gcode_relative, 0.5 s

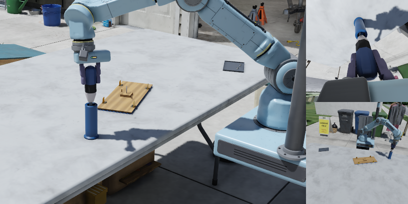R 513 444 193, -15 9 -98, -54 -84 0, 33. Base. Camera -459 1441 680, 54 -75 -37, -80 -60 4

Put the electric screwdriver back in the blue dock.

G91 G1 X0.3 Y-0.7 Z-13.1 A0.0 B0.0 C0.0 S23.0
